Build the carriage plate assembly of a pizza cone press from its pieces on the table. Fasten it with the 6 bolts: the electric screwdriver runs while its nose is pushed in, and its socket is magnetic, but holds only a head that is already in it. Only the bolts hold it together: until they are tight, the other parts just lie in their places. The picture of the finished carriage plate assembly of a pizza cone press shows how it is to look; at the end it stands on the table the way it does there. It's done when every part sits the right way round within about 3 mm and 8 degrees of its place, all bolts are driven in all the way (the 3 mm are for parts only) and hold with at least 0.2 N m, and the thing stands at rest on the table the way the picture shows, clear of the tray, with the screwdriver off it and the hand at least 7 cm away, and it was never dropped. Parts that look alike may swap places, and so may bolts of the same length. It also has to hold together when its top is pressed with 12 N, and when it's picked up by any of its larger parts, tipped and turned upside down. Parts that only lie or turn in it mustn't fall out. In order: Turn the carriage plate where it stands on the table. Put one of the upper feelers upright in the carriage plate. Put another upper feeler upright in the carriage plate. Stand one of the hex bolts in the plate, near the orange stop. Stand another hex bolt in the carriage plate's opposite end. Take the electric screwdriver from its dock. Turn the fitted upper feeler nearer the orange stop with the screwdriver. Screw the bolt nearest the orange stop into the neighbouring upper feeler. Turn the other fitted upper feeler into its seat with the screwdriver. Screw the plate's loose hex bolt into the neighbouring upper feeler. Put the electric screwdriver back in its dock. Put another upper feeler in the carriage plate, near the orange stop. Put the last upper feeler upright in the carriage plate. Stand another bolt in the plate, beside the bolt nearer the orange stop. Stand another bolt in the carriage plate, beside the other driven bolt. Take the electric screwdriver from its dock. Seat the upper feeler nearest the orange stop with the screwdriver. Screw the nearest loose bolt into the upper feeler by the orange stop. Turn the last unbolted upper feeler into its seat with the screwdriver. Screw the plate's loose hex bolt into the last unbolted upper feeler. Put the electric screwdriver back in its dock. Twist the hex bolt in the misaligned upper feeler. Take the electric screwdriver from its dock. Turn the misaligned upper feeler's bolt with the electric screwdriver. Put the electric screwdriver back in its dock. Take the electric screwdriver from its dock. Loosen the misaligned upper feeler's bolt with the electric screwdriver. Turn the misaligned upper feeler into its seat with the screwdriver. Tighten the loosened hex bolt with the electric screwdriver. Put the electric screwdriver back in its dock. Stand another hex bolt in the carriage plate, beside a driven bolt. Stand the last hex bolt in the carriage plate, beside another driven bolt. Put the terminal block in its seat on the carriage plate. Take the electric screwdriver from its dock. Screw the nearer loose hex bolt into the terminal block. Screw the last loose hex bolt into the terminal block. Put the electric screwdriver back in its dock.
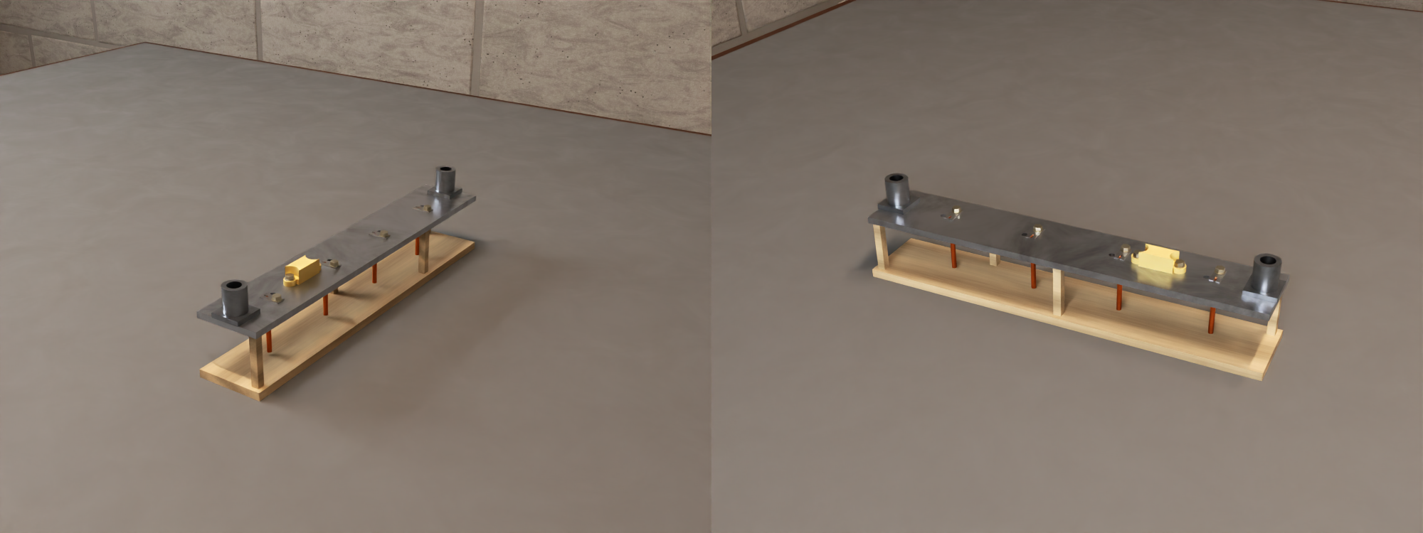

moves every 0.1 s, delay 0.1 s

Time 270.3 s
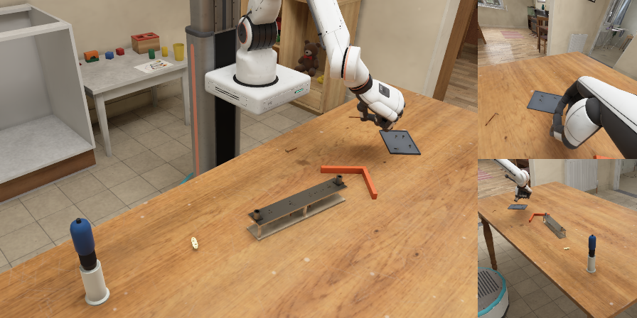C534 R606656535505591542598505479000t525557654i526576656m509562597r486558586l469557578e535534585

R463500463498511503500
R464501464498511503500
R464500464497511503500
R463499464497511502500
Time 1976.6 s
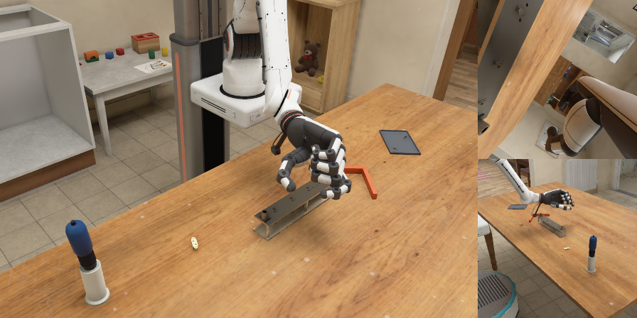C534 R541637426468515406595507469030t523529662i524598656m509562605r486557594l470555584e515536554

R533499536502483496500t502511495i502488500
R532499535503483496500t502511496i501494499
R531498535503483495500t501508499i500496500
R530497536504483495500t500507500
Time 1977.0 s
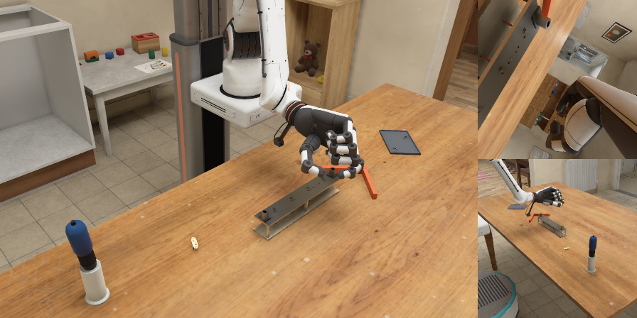C534 R557637442493519402600501493013t524539655i526584657m509561605r486557594l470555584e514533559

R531498537504482495500t500509500i500498500
R531500536504482495500t500499499i500497499
R530501532505482495500t501504497i502492496m500500497r500500497l500500498
R530501529505482496500t501509495i502487494m500499495r500500496l501500496
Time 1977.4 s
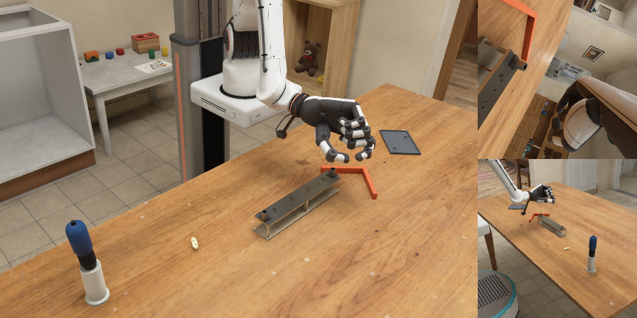C534 R572637458519524405598493518004t524547655i525583657m509561605r486557594l470555584e513531563

R529501528505482497500t501512495i502488494r500500496l501501496
R528499527505482498500t501508498i501495498m500500495r500500496l501501496
R527499527505481498500t499497504i498510505m500502505r500500503l500500503
R527499528505481498500m500502505r500500503l500498504
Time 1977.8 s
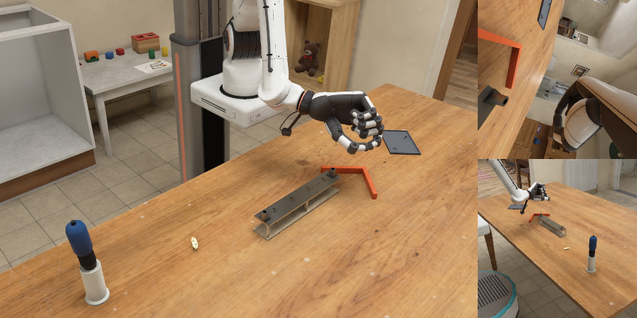C534 R586637471543530415590487542000t525554650i528572652m509560599r486557589l470556580e514531562

R527499528504481499500
R527499528504482500500m500500502r500500502l500500502
R526498527504482501500
R524497526503481502500
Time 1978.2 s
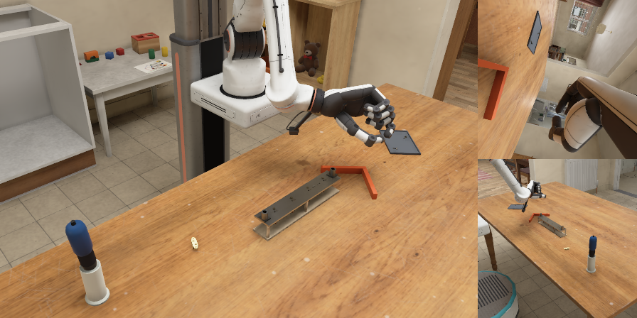C534 R599637485565534432576483563000t524551654i526582657m509562605r486557592l470555584e516532560

R523497524503481502500
R524498522502481503500
R525499521501482503500
R524500520501482503500
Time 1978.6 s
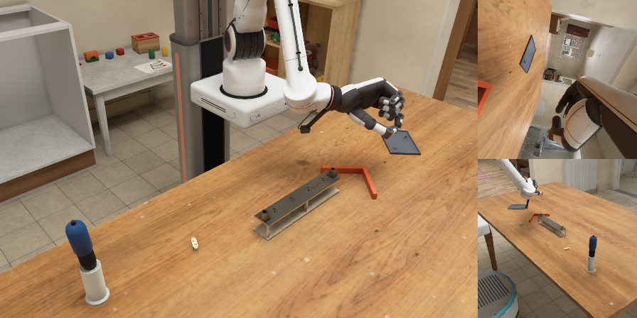C534 R610637497579539453556483581000t524551654i526582657m509562605r486557594l470555585e519534558

R523500521500482504500
R523499522499482505500
R522499522499483505500
R520499522499483505500
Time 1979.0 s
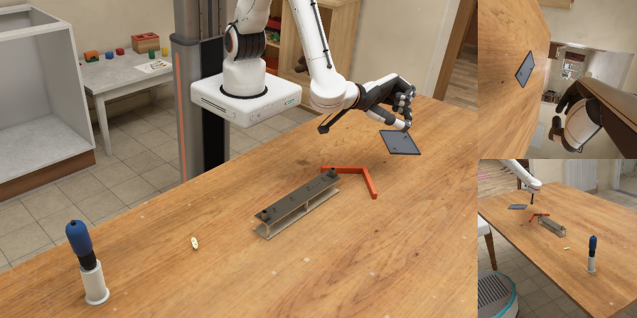C534 R621637508586545476534486593000t524551654i526582657m509562605r486557594l470555585e526537555

R519500522498483506500
R519503522497483507500
R518505523497484507500
R518506524497484507500
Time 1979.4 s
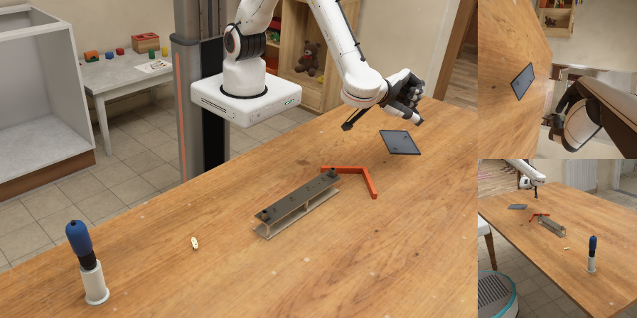C534 R630638518585553496509491599000t524551654i526582657m509562605r486557594l470555585e533540554

R517507524497485508500
R515511524497485509500
R513513523497486509500
R511516522496486510500
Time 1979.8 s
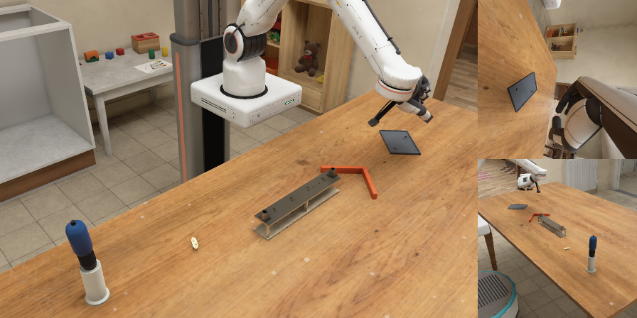C534 R637643530576563513486496599000t524551654i526582657m509562605r486557594l470555585e542545553

R510517521495486510500
R508517521495487510500
R507516521495487510500
R507516522494487510500
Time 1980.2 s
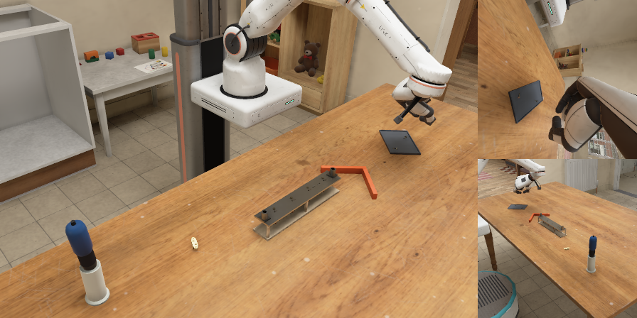C534 R641652540561575523466499594000t524551654i526582657m509562605r486557594l470555585e552551554

R508517522493487510500
R508517522492487510500
R508516522492488510500
R506516523492488509500
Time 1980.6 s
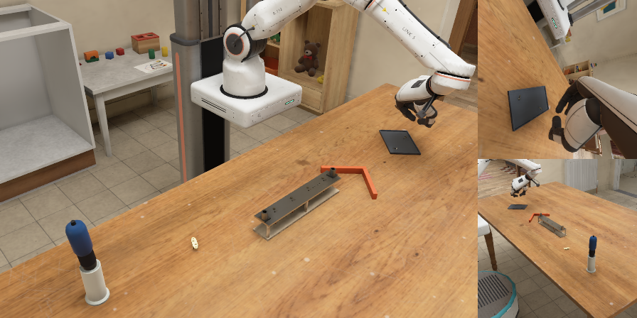C534 R643659549546585526449501586000t524551654i526582657m509562605r486557594l470555585e563557558

R504517521493490507500
R503518517497494504500
R501514510
R499509504
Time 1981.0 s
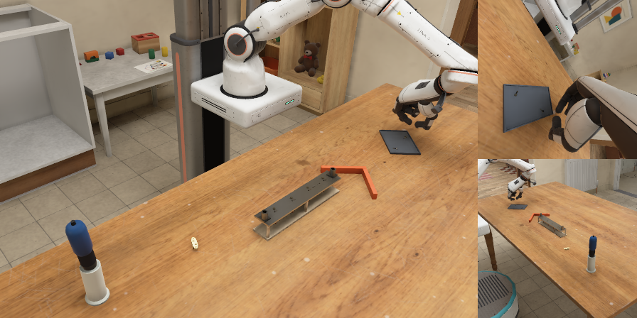C534 R645668558530592523436502576000t524551654i526582657m509562605r486557594l470555585e571563563

R499503502500500500500
hold
R499499500
hold
